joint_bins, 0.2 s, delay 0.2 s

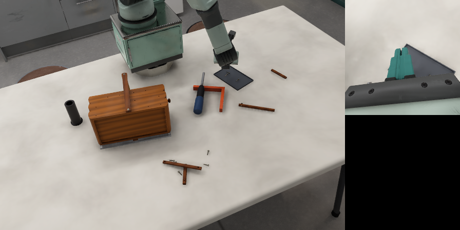R joints -13 61 20 111 35 43 26, 233 266 79, -64 41 -65, 54 84 0, 2. Camera 1240 -337 920, -67 22 -70, 39 92 -8

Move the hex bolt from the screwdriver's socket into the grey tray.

123 137 126 113 127 132 132 1
